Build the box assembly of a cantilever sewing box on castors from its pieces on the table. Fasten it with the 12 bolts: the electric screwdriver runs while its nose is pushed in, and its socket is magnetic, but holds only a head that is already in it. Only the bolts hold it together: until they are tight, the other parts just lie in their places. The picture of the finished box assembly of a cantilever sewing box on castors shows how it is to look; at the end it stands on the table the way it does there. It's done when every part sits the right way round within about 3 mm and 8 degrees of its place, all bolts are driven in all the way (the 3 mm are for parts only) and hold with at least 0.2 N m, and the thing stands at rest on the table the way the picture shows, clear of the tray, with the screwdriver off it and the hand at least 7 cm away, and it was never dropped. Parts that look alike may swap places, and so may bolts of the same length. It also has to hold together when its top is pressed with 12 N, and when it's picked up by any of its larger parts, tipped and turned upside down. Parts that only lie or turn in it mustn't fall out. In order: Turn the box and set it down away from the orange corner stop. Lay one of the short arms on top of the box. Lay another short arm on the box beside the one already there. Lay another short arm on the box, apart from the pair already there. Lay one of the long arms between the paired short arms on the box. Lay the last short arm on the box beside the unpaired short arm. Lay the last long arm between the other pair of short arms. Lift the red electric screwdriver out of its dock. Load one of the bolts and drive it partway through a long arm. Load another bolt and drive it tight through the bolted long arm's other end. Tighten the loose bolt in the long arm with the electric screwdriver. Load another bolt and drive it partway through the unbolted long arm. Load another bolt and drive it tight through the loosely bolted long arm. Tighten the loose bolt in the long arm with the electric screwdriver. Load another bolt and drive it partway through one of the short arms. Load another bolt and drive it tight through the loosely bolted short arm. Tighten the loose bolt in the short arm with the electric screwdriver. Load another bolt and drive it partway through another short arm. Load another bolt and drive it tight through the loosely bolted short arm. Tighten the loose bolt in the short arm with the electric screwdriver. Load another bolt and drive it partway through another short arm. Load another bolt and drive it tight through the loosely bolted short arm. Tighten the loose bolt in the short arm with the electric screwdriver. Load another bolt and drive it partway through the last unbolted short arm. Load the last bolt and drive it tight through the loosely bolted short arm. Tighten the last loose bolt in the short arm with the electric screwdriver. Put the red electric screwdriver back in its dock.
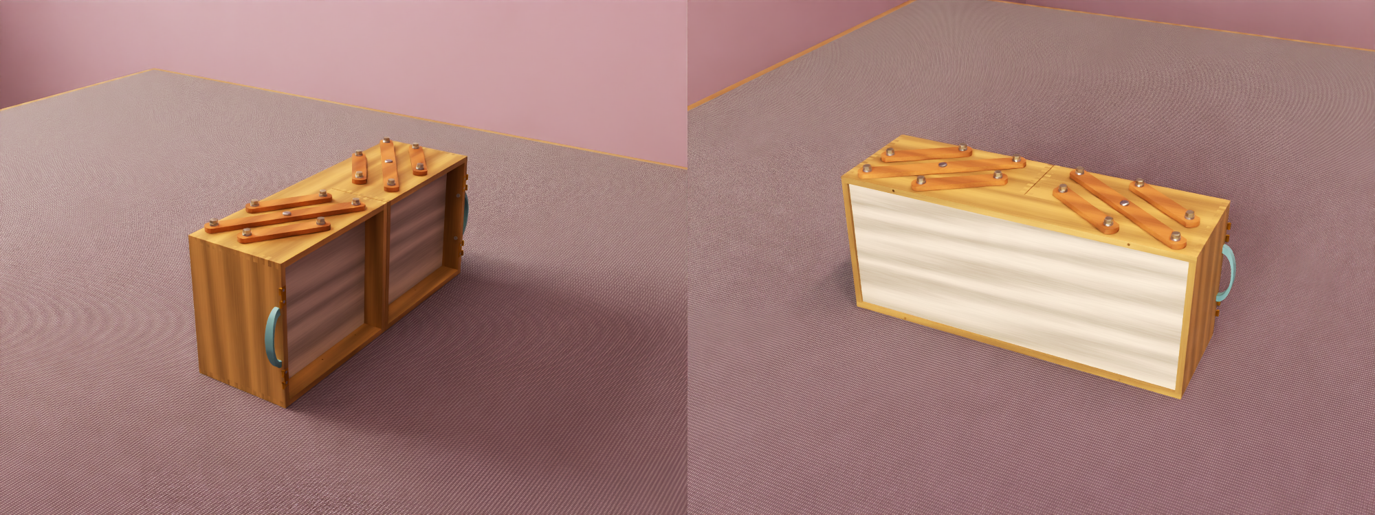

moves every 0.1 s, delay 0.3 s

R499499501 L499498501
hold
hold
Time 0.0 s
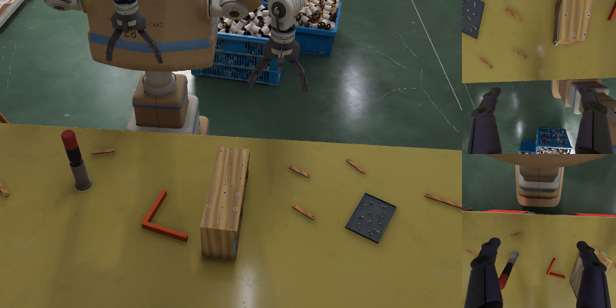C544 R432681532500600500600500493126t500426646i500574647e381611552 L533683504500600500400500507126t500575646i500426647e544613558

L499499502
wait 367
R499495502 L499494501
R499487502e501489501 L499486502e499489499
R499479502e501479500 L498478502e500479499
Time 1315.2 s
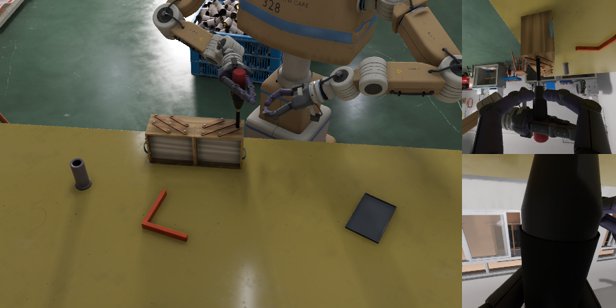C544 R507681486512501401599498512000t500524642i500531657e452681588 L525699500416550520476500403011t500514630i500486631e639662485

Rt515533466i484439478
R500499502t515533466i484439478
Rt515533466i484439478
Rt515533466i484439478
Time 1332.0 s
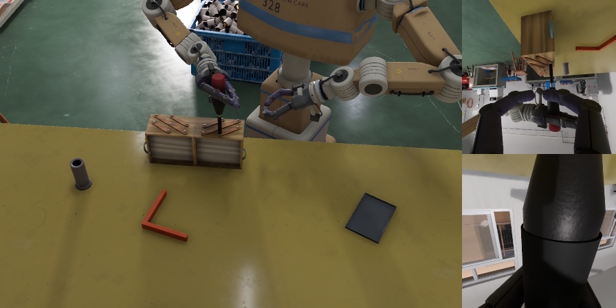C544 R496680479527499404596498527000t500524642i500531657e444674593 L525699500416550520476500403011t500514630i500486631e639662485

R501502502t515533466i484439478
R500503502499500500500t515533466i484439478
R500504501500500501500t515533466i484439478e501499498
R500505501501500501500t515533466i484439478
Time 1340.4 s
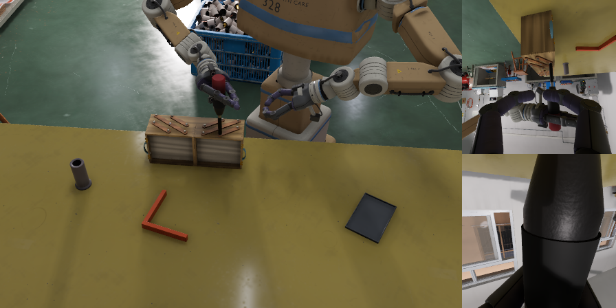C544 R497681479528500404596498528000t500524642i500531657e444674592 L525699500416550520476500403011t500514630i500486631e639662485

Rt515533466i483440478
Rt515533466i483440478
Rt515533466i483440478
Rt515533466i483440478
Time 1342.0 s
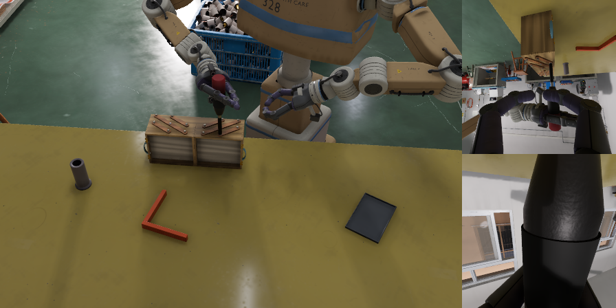C544 R497681479528500404596498528000t500524642i500531657e444674592 L525699500416550520476500403011t500514630i500486631e639662485

Rt515533466i483440478
Rt515533466i483440479
Rt515533466i483440479
Rt515533466i483440479
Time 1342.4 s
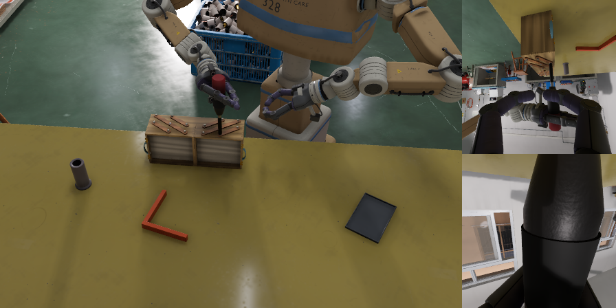C544 R497681479528500404596498528000t500524642i500531657e444674592 L525699500416550520476500403011t500514630i500486631e639662485

Rt515533466i483440479
Rt515533466i483440479
Rt515533466i483440479
Rt515533466i483440479
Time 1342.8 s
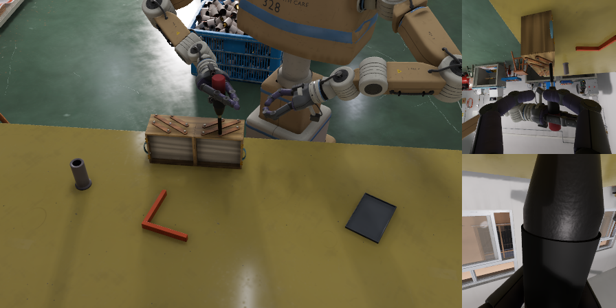C544 R497681479528500404596498528000t500524642i500531657e444674592 L525699500416550520476500403011t500514630i500486631e639662485

Rt515533466i483440479
Rt515533466i483440478
Rt515533466i483440478
Rt515533466i483440478
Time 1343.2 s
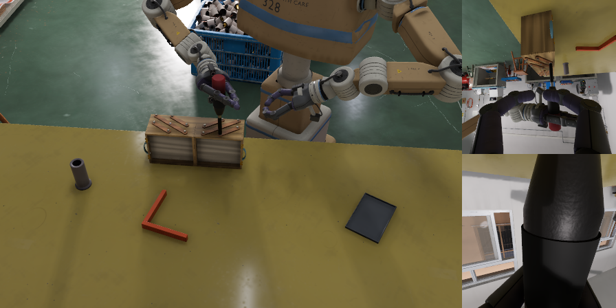C544 R497681479528500404596498528000t500524642i500531657e444674592 L525699500416550520476500403011t500514630i500486631e639662485

Rt515533466i483440479
Rt515533466i483440479 L503497500
Rt515533466i483440479 L508495499500500499500
R498498501500500499500t515533466i483440479 L516493495499500496500
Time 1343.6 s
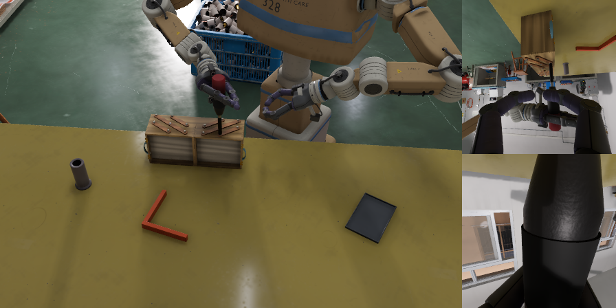C544 R497681479528500404596498528000t500524642i500531657e444674592 L525699500416550520476500403011t500514630i500486631e639662485

R495499501500500497500t515533466i483440479 L522492491498500492500
R490500498502501493500t515533466i483440479 L528493487496501486500
R485502495505501489500t515533466i483440479 L534493484495501481500
R481504493506500486500t515533466i483440479 L535494481494500478500
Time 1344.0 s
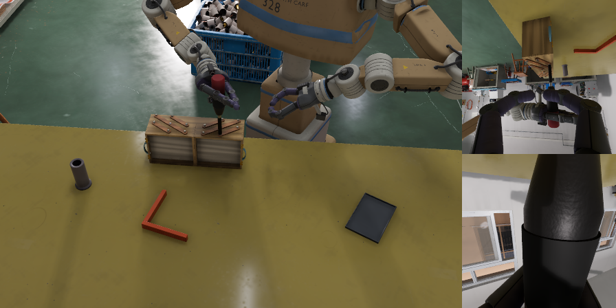C544 R496681479528500404596497528000t500524642i500531657e444674592 L529698498418554520476500403011t500514630i500486631e642659486

R479505493507500484500t515533466i483440478 L534495480494500476500
R478507492507500484500t515533466i483440478e499496498 L534495479494500476500e482471491
R478508492507500484500t515533466i483440478 L535495478493500476500e482467493
R484506494506500487500t515533466i483440479e501499497 L535495479493500476500e480465494
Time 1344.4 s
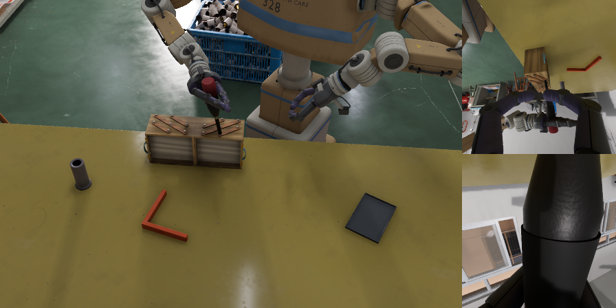C544 R490683476528503404594480526000t500524642i500531657e443673593 L544696491435574516476500403011t500514630i500486631e644650485

R489502496504500490500t515533466i483440479 L534495481494501476500e478464496
R493497499t515533466i483440479 L536496482494500475500e477461499
R497488501t515533466i483440479 L534494483493500477500
R500482502t515533466i483440479 L531495484494500479500
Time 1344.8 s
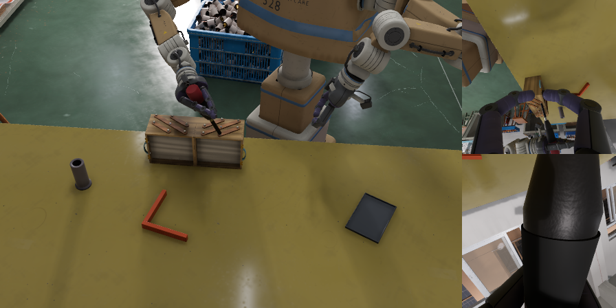C544 R482686472529506404588458523000t500524642i500531657e443672593 L559695482463592509476500403011t500514630i500486631e638637482

R501479501t515533466i483440479 L526496487495500482500
R500481501t515533466i483440479 L516497491496500487500e482473505
R501486502501500500500t515533466i483440479 L508498495
R500492502t515533466i483440479 L503499499499500497500
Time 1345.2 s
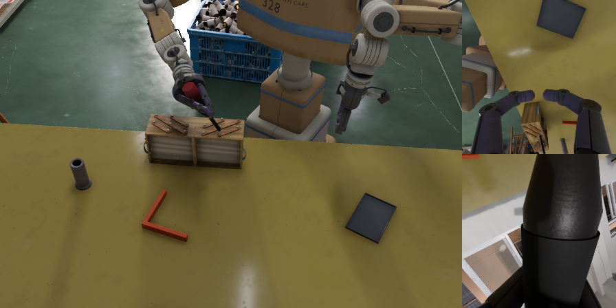C544 R481682472529506404587456523000t500524642i500531657e442671593 L573694475491600503476501403011t500514630i500486631e632622483

Rt515533466i483440478 L502499501
Rt515533466i483440478
Rt515533466i483440478
Rt515533466i483440479
